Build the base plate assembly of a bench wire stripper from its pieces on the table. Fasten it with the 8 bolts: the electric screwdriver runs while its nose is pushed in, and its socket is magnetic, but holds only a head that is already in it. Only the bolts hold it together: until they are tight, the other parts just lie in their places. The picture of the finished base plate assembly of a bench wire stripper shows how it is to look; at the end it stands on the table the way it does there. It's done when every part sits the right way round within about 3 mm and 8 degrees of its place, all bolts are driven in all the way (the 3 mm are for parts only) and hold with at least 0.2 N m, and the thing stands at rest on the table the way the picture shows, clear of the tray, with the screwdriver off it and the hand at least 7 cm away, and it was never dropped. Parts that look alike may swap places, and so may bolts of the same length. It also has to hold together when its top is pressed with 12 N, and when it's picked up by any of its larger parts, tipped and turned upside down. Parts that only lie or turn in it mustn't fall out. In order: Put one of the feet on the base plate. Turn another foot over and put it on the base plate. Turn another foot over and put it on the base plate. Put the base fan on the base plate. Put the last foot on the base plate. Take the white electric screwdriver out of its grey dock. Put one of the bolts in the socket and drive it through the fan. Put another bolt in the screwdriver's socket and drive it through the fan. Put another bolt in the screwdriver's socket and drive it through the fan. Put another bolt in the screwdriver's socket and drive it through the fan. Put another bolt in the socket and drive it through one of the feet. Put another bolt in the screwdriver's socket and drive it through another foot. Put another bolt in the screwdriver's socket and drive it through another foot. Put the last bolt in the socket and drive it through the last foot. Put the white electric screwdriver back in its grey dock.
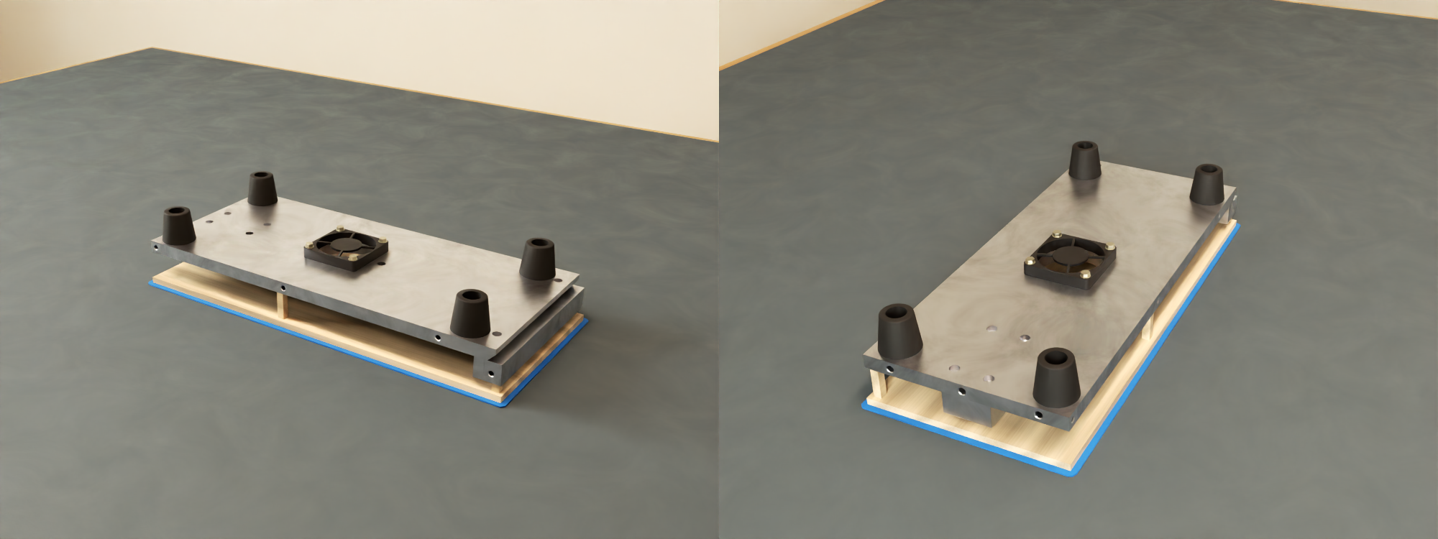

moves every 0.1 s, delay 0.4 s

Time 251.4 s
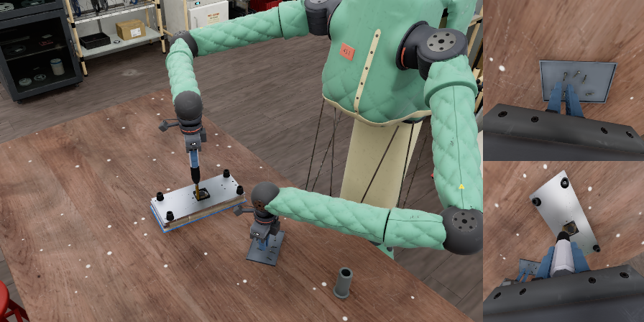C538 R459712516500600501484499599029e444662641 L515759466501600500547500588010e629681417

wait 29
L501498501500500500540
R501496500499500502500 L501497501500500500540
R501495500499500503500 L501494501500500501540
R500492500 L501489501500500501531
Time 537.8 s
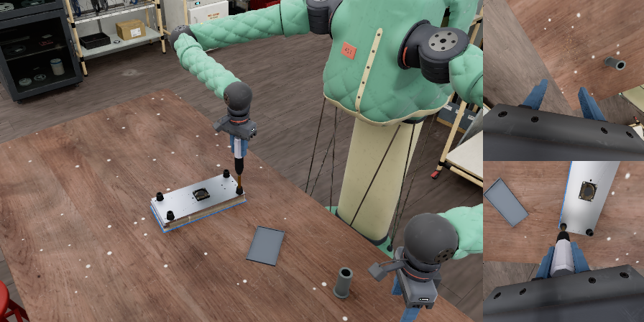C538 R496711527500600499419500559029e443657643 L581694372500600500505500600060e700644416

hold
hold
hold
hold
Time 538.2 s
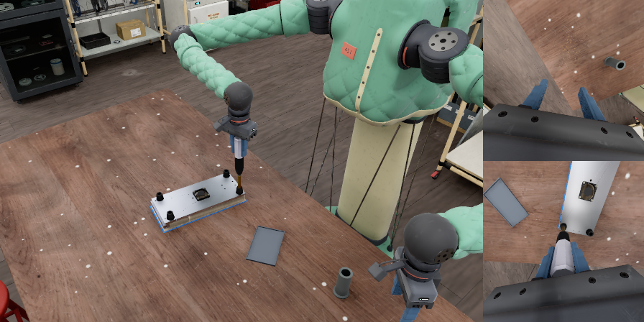C538 R496711527499600499419500559029e443657643 L581694372500600500505500600060e700644416

Re504516497
hold
R500503502
hold
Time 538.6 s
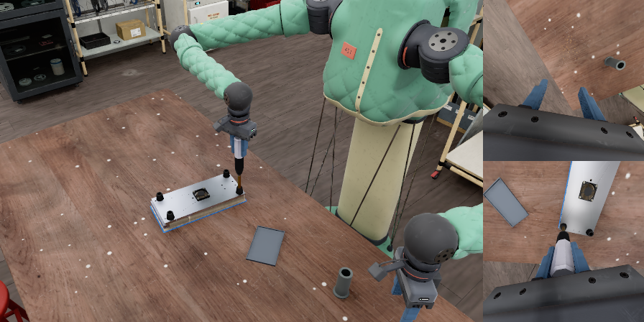C538 R496711527500600499419501559029e443658643 L581694372500600500505500600060e700644416

hold
hold
R501502501
hold
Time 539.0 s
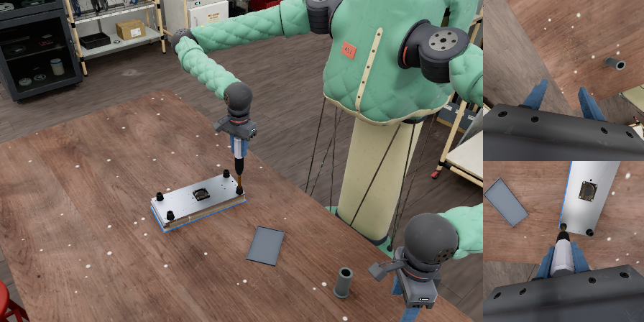C538 R496711527500600499419501559029e444661643 L581694372500600500505500600060e700644416

R500502502
R500502502
hold
hold
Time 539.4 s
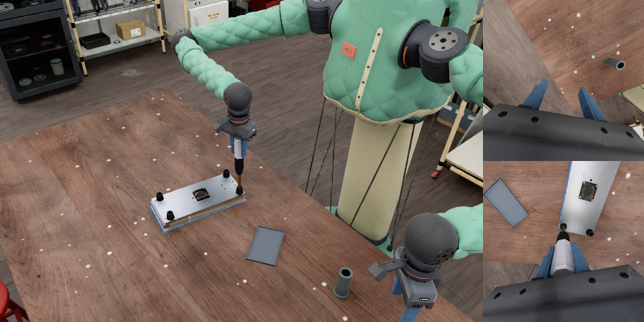C538 R496711527500600499419500559029e444661643 L581694372500600500505500600060e700644416

R500503502
hold
hold
hold
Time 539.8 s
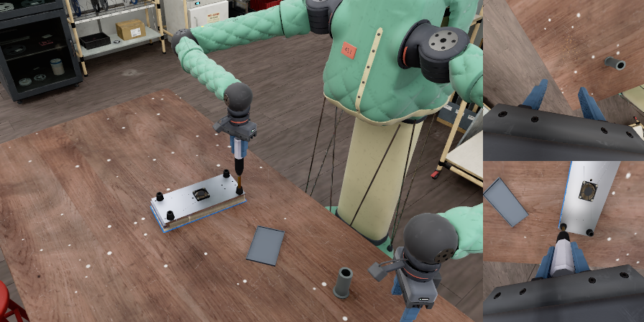C538 R496712527500600499419500559029e444661643 L581694372500600500505500600060e700644416

hold
hold
hold
hold
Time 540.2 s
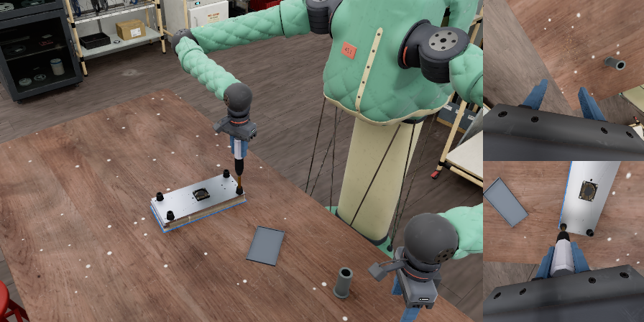C538 R496712527500600499419501558029e444661643 L581694372500600500505500600060e700644416

hold
R501503502
hold
hold
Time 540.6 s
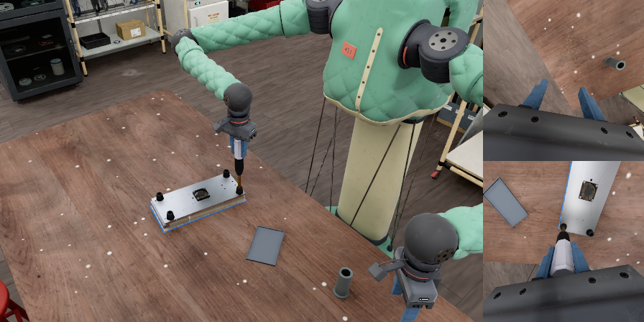C538 R496712527500600499419501558029e444661643 L581694372500600500505500600060e700644416

R500502501
hold
hold
hold
